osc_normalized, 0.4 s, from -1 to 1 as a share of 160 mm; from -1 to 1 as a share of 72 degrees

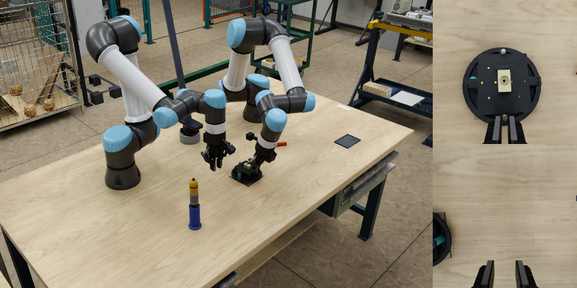R 404 -203 151, 2 0 -100, -2 -100 0, 24. L 461 -26 92, -35 8 -93, 5 100 7, 6. Camera 1393 -1133 1067, -62 59 -52, 68 73 0

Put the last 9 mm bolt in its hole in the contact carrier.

[0.001, 0.001, 0.000, 0.000, 0.000, 0.000, 0.44, 0.003, 0.007, -0.005, -0.005, -0.001, 0.003, 0.85]
